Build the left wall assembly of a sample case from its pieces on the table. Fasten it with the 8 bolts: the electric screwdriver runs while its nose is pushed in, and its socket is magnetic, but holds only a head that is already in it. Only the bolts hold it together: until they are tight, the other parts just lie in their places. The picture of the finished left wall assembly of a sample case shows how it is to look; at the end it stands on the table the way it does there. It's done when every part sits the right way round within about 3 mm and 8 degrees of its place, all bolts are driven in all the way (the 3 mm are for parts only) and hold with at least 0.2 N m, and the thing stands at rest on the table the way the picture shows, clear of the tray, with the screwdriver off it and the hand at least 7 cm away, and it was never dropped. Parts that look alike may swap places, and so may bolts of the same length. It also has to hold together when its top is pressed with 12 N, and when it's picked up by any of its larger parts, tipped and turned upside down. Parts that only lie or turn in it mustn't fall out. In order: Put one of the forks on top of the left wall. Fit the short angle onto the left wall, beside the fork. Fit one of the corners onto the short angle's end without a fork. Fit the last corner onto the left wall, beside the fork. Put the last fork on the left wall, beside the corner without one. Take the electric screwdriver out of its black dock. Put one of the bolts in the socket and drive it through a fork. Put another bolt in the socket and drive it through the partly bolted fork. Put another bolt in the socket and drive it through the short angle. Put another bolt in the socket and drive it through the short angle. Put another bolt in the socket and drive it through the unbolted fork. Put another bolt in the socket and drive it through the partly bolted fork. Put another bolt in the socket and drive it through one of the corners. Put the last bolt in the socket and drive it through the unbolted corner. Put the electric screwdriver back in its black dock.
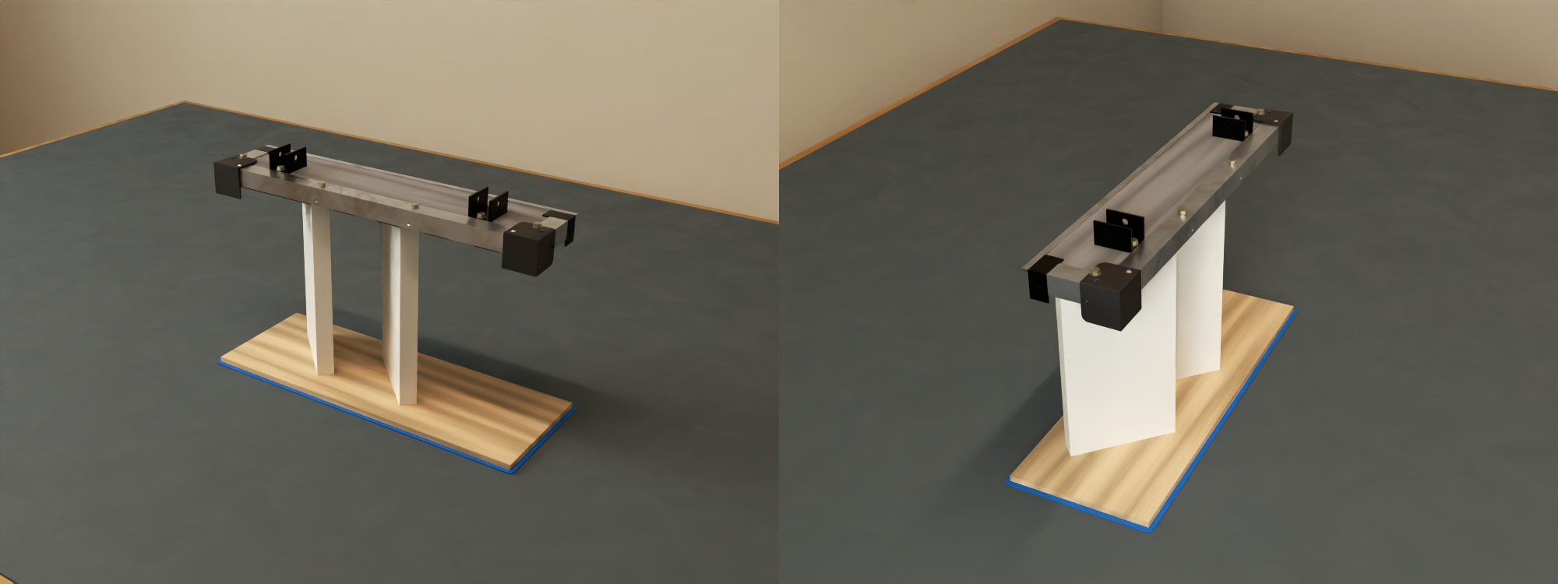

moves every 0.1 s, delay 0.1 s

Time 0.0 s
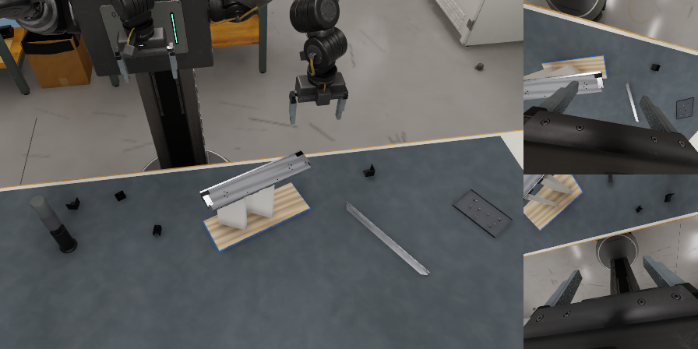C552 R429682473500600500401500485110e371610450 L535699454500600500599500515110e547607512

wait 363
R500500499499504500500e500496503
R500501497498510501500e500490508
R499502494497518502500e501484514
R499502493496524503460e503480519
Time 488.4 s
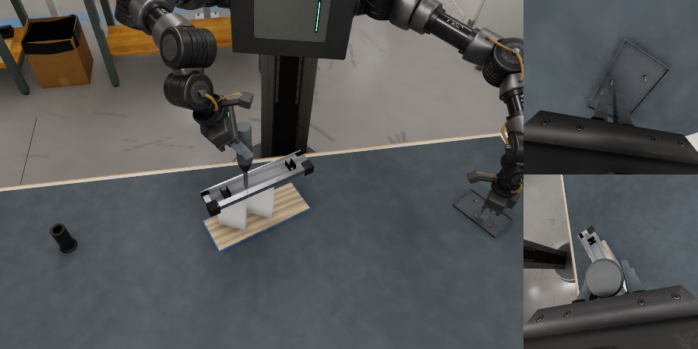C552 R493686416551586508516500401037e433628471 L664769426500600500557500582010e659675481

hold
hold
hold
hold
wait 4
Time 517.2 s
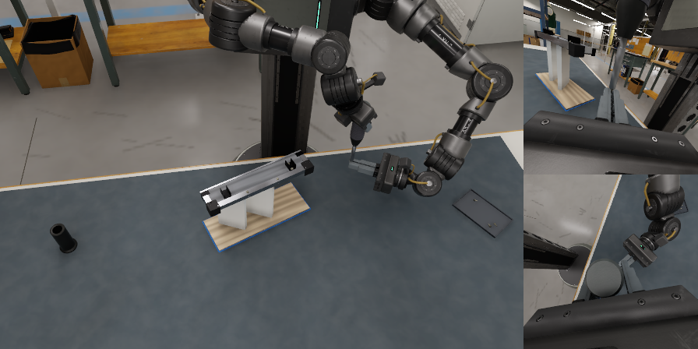C552 R566703454542585533563499422037e483639468 L564742453407501535535500593003e653691480

R500502500
hold
hold
hold
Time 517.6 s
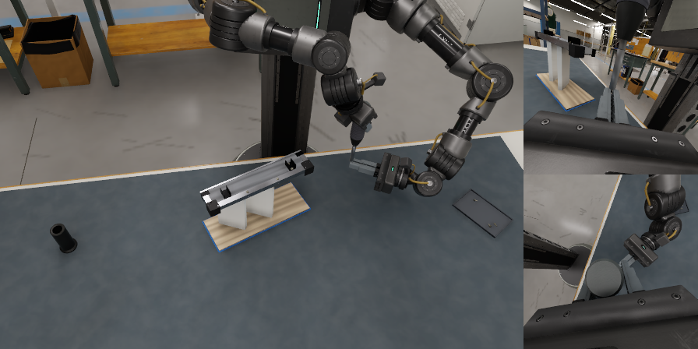C552 R566703454541585533563499422037e483639468 L564742453406501535535500594003e653691480

hold
hold
hold
hold
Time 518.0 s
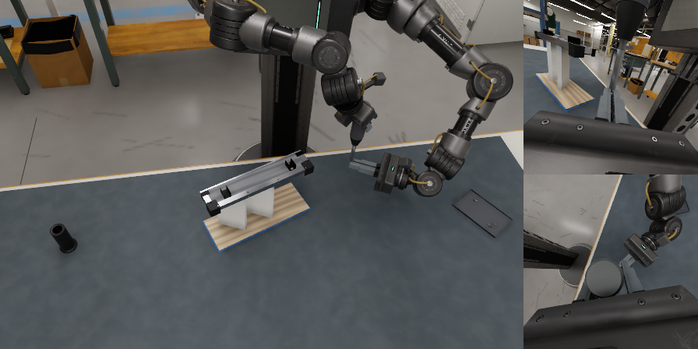C552 R566703454541585533563500423037e483639468 L564742453407501536536500593003e653691480

hold
hold
hold
hold
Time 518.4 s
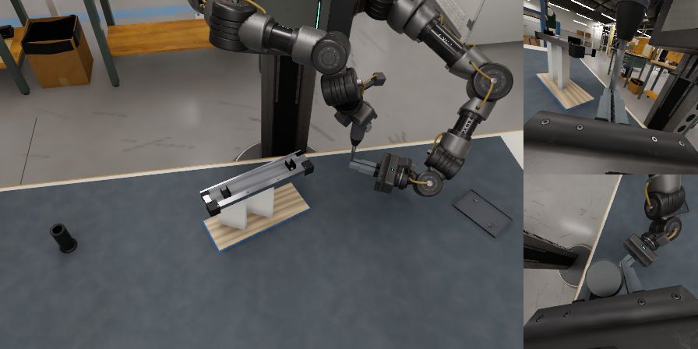C552 R566703454542585533563499422037e483639468 L564742453406501535535500594003e653691480

hold
hold
hold
hold
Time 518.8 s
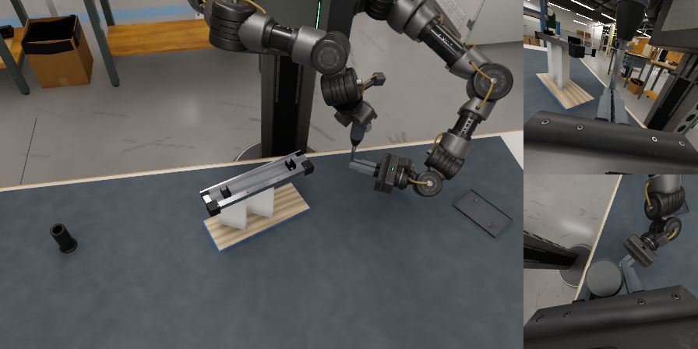C552 R566703454542585533563499423037e483639468 L564742453407501536536500593003e653691480

hold
hold
hold
hold
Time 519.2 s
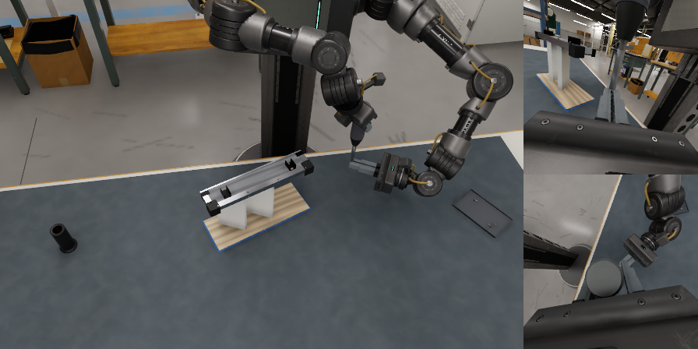C552 R566703454542585533563499422037e483640468 L564742453406501535535500594003e653692480

hold
hold
hold
hold
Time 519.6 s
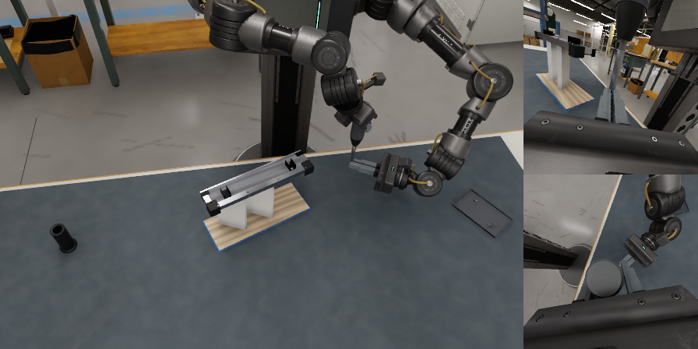C552 R566703454542585533563499422037e483639468 L564742453407501536536500593003e653691480

hold
hold
hold
hold
